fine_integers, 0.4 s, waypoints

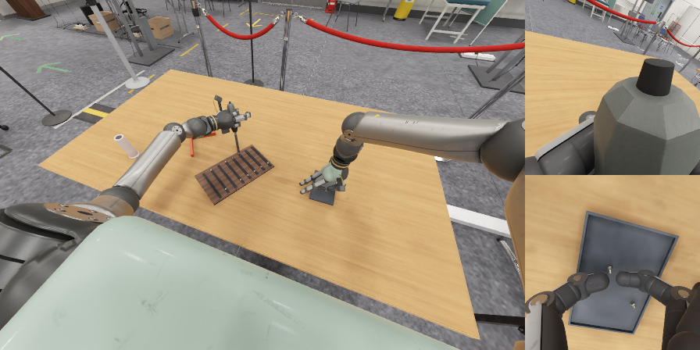R 553 -89 13, -13 0 -99, -35 94 5, 6, tips 0 -12 129, 23 103 129, 0 11 130, -23 98 133. L 723 322 156, 83 -53 -16, -46 -83 33, 0, tips 0 4 140, 23 33 49, 0 18 74, -23 33 49. Base. Head 20 55. Camera 123 27 640, 54 20 -82, 35 -94 0
55272,-8945,1310,5350,-29631,-391,577,0,-1245,12871,2303,10269,12903,0,1103,13034,-2303,9767,13346,72332,32244,15581,20253,-2295,15638,0,0,402,13955,2303,3304,4919,0,1762,7425,-2303,3340,4880,0,0,0,3540,9589

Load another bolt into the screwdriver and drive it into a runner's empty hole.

55305,-9024,244,5438,-29621,-383,607,0,-1220,12901,2303,10208,12927,0,1039,13039,-2303,10221,12867,72319,32233,15635,20318,-2297,15581,0,0,-331,13712,1703,-1196,2120,500,-1137,2123,-1703,-1360,1980,-12,18,1,3538,9589
